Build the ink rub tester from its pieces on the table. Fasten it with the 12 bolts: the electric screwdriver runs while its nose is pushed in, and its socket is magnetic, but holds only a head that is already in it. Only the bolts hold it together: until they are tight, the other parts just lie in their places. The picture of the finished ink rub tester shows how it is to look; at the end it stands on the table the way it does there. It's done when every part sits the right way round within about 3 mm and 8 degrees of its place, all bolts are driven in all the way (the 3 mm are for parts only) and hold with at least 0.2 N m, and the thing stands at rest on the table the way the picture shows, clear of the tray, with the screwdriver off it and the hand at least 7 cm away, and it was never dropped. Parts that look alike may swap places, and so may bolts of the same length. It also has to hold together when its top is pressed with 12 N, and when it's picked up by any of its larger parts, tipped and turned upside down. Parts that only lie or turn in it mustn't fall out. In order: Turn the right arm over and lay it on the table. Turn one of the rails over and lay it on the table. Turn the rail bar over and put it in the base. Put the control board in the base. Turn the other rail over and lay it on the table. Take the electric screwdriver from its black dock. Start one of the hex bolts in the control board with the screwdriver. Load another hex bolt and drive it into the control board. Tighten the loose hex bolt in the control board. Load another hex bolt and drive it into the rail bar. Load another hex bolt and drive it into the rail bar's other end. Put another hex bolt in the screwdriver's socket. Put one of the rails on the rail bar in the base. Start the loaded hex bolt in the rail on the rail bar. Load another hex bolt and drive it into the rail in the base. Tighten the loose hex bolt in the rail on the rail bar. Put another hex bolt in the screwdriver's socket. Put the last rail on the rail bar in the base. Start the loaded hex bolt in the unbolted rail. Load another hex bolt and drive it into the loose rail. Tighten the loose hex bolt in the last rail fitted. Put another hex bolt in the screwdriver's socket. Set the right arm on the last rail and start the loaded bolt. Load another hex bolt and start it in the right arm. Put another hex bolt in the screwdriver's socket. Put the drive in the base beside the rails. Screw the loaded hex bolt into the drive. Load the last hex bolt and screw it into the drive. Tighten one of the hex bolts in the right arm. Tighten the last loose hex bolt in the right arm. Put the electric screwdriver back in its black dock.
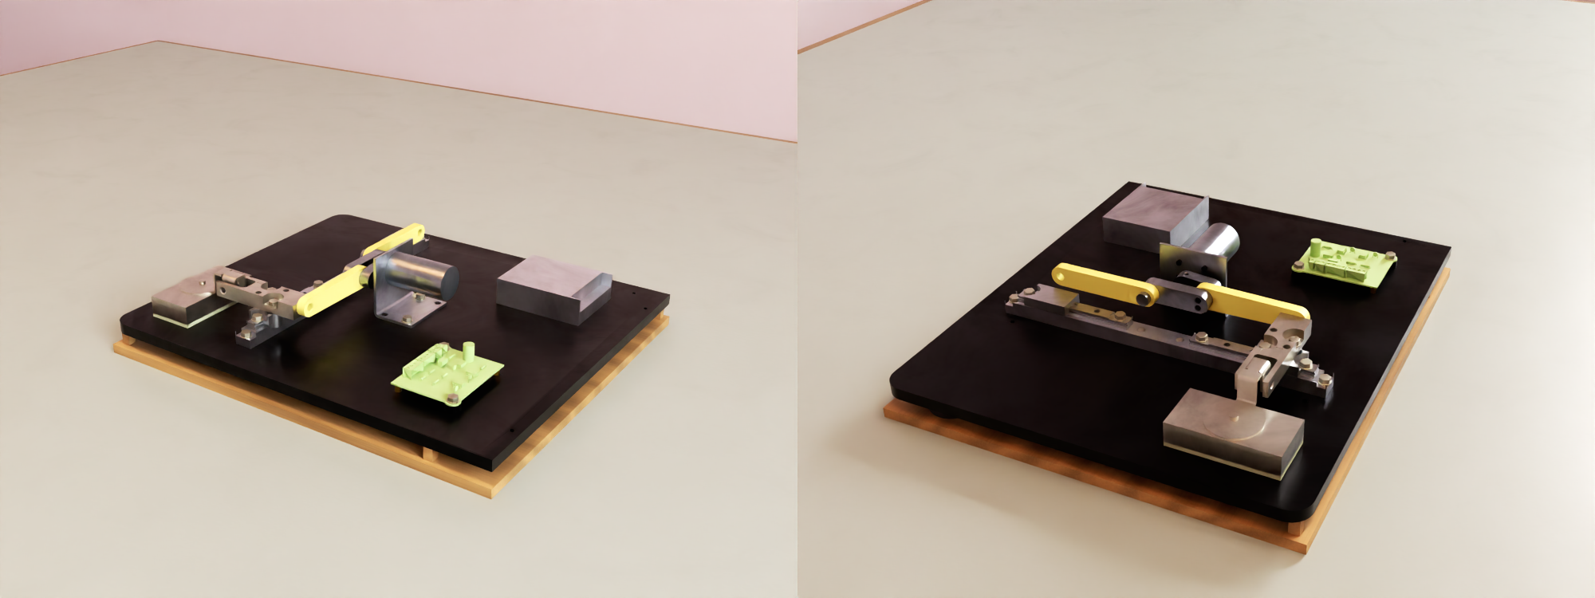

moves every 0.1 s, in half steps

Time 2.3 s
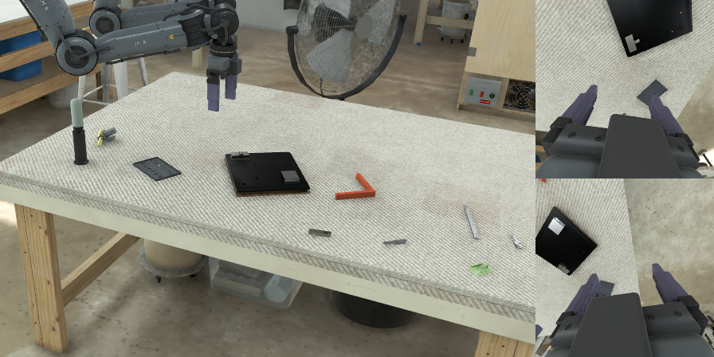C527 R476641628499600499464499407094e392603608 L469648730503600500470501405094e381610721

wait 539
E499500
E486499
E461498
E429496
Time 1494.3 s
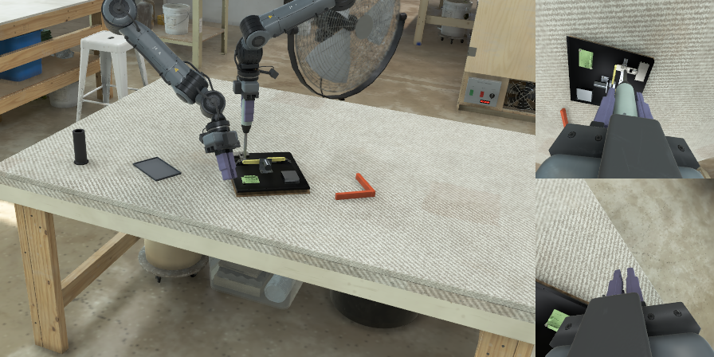C527 R484699632528582449431481431011e400596685 L491679713498600498470502595034e557576721

L501506503
hold
L502506501
hold
L502506501
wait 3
L499506502
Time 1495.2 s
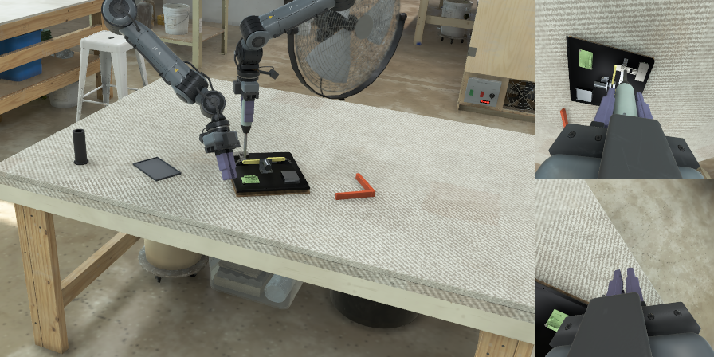C527 R484699632528582449431481431011e400596685 L491679713498600498470502595034e557577721

hold
hold
L502506501
hold
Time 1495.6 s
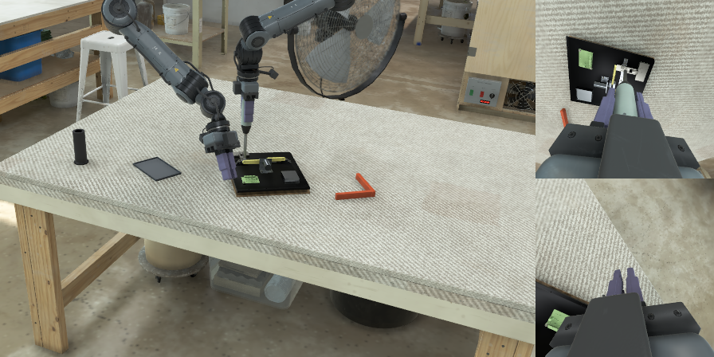C527 R484699632528582449431481431011e400596685 L491679713498600498470502595034e556577721

hold
hold
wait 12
L501502503
L501494503
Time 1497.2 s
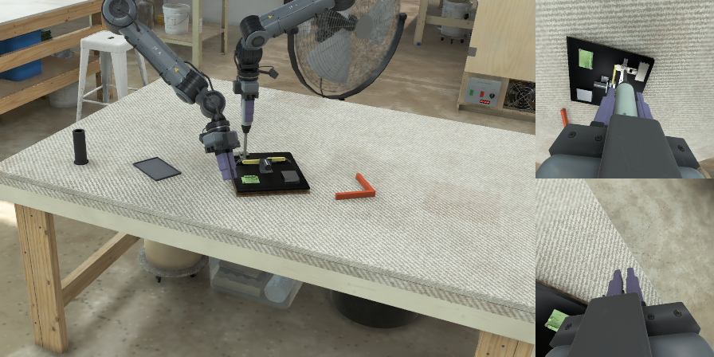C527 R484699632528582449431481431011e400596685 L491678713499600497470502595034e556577721

L502484501
L502480501
L500470500
L497458498
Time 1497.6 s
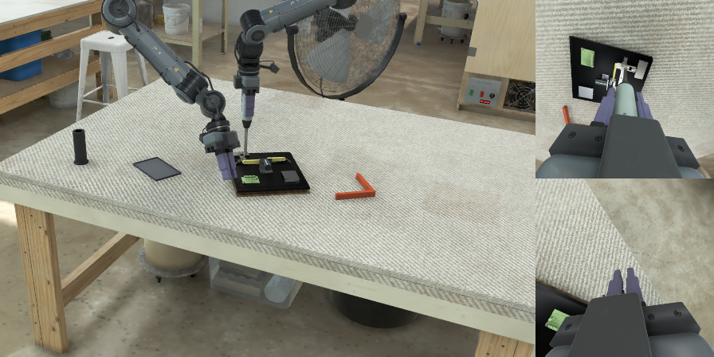C527 R484699632528582450431481431011e400596685 L491673713498600498469502595034e558575720

L497454498
L501462498
L502476501
hold
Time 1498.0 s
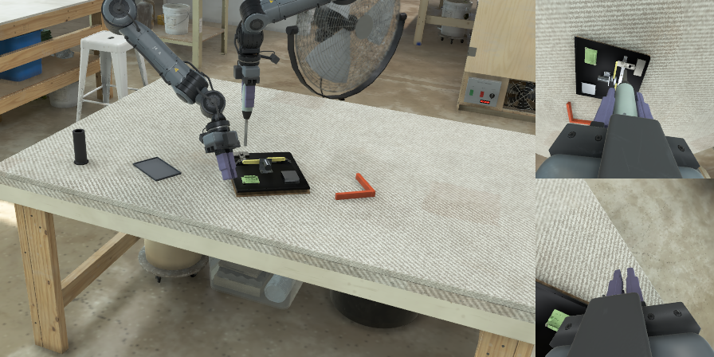C527 R484699632528582450431481431011e400596685 L491666713498600498469502595034e559571719

hold
hold
L500498500
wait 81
R500498500 L500496500
R500492500 L500492500
